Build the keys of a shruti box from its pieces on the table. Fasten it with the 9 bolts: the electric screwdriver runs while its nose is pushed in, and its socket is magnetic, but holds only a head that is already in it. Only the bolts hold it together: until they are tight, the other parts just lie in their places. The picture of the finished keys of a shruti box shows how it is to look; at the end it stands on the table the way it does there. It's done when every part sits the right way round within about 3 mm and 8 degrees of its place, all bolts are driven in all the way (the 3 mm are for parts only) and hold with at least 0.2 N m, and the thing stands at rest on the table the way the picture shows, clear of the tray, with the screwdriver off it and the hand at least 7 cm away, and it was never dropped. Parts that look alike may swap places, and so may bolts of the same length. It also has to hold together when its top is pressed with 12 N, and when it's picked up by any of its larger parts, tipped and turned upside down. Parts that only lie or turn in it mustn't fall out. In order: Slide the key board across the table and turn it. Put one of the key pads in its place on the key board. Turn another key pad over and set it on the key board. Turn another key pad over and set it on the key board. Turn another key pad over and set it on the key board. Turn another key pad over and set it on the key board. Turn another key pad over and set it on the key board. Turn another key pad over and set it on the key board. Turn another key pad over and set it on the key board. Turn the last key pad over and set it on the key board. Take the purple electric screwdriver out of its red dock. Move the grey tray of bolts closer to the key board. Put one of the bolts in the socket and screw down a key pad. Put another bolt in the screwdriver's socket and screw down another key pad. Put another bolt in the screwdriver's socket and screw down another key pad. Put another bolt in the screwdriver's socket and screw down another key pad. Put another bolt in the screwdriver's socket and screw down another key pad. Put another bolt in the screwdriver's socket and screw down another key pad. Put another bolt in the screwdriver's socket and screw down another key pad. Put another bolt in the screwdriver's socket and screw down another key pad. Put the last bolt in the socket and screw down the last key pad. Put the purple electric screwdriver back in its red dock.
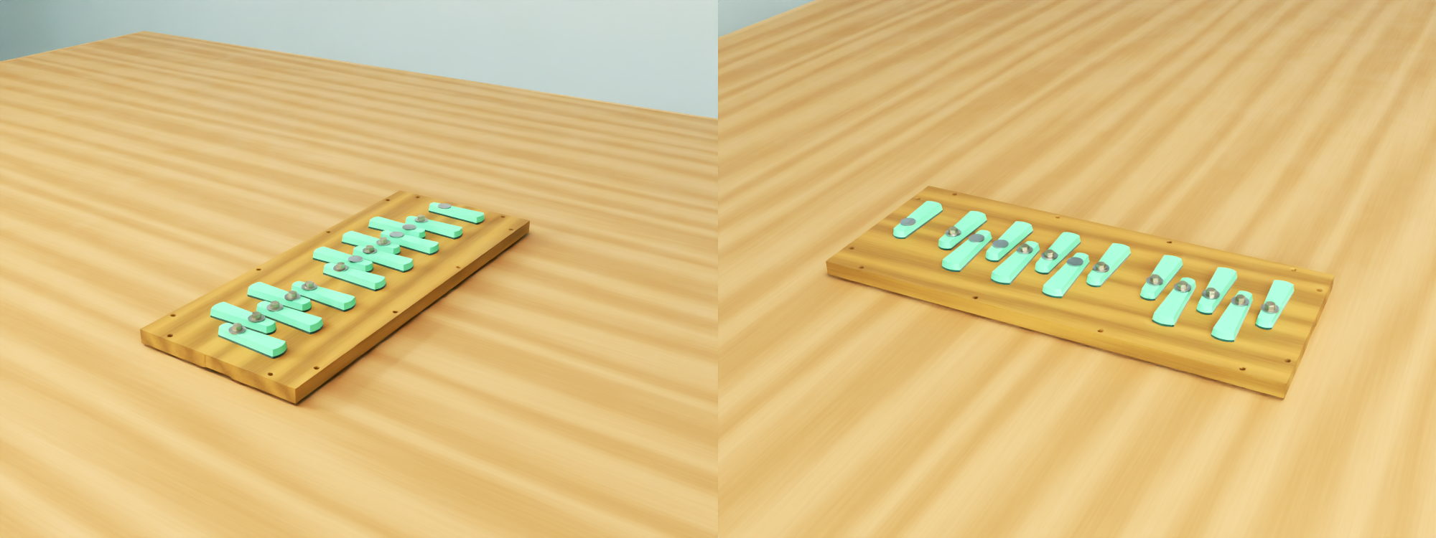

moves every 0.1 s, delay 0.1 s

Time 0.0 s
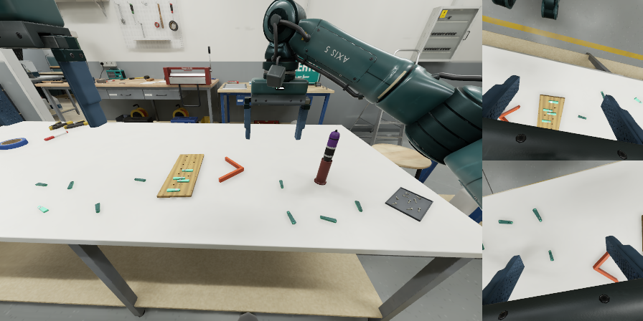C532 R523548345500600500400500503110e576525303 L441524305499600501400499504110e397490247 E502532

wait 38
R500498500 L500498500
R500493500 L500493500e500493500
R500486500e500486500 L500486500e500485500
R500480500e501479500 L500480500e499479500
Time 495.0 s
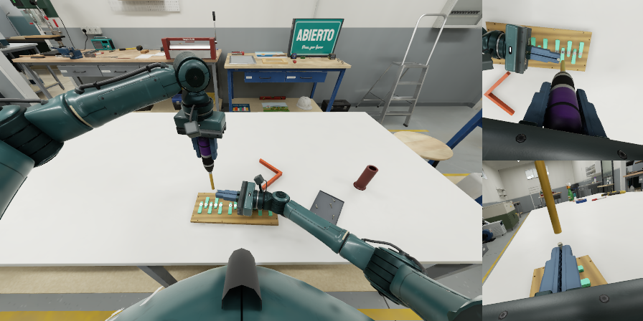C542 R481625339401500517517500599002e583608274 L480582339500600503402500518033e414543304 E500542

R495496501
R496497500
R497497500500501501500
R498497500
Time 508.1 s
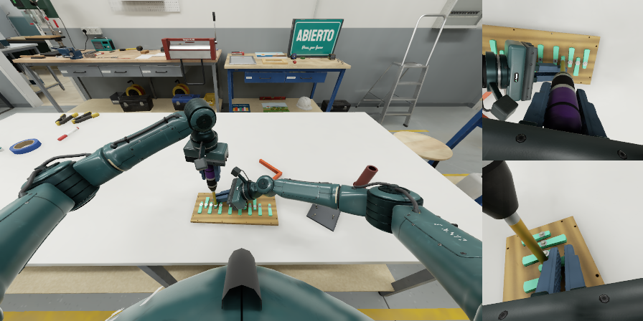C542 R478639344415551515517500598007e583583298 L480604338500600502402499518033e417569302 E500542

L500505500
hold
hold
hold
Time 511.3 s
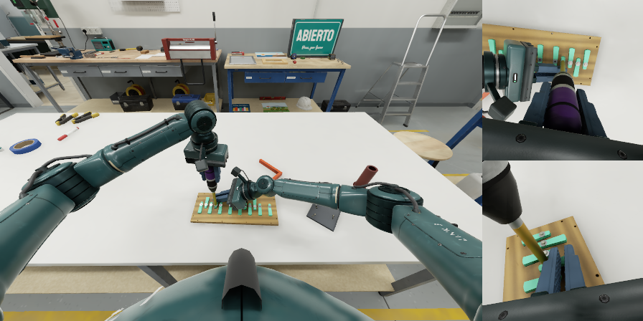C542 R478639344415551515517500598007e583583298 L480605338500600502401499517033e417570302 E500542

hold
hold
hold
hold
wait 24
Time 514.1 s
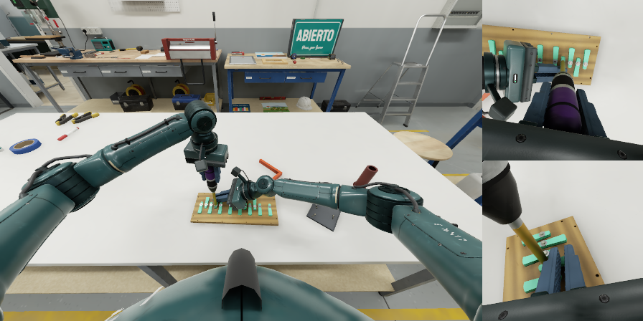C542 R478639344415551515517500598007e583583298 L480605338500600502402499518033e417570302 E500542

hold
hold
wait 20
R500503500 L500504501
L500502501e497496500
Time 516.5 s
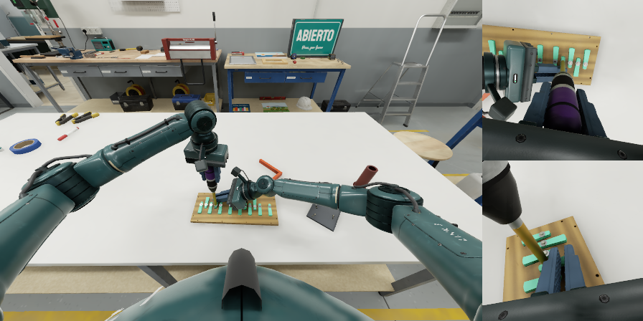C542 R478639345415551515517500598007e583583298 L480605338500600502402499518033e417570302 E500542

L500500500
L500499500e496492501
L500495500
R500503499 L500491501e497487502
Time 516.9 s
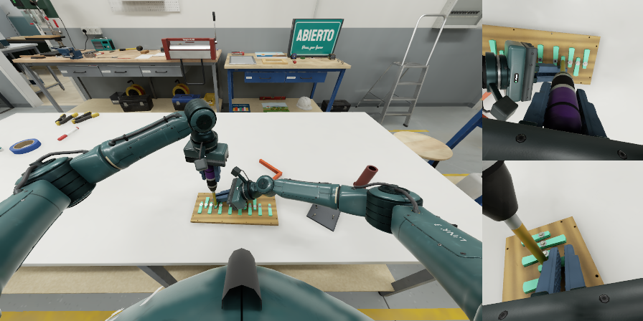C542 R478639344415551515517500598007e583583297 L480604338500600502402499518033e416567302 E500542

L501481501e497479504
L501475500e498475505
R500499499 L504473500e500472506
R501494499 L507471501e502467506
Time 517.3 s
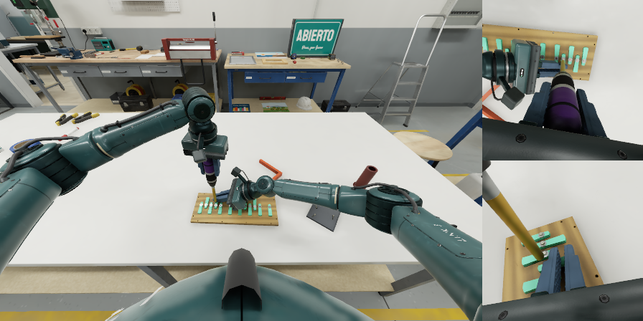C542 R478639344415551515517500598007e583583298 L481595338500600502402499518033e415556304 E500542

R503487500503498498500 L509472500e504468505
R506483500508495496500 L509473499e505472504
R515488499516489493500 L507480499
R523493498523483490500 L504487499
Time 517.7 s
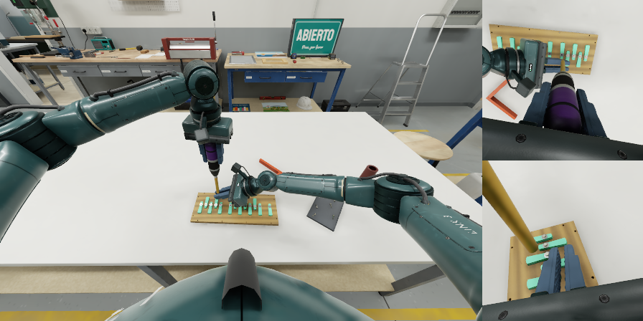C542 R482634344417555515508486599007e587576300 L485584338500600502402500518033e418545306 E500542

R529498498527479487500 L502493499
R530500498529477487500
R531502498528476487500
R532502499528475486500e517490495
